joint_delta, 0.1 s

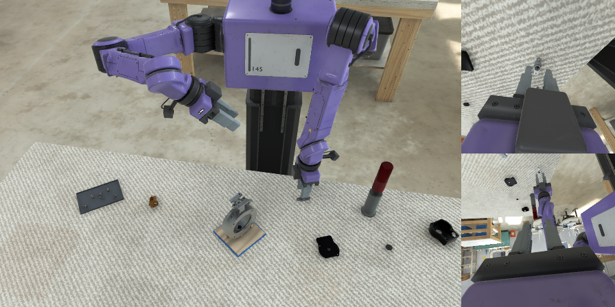R joints 95 55 103 104 -18 -95 -24, 447 -101 415, -19 68 -71, -97 -26 1, 30. L joints 128 -16 16 121 -35 -7 -13, 355 117 49, 1 -1 -100, -96 -28 0, 27. Torso joints 787. Camera 1136 -5 1008, -69 -10 -72, -12 99 -3

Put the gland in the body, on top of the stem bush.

L487494492494497510498500
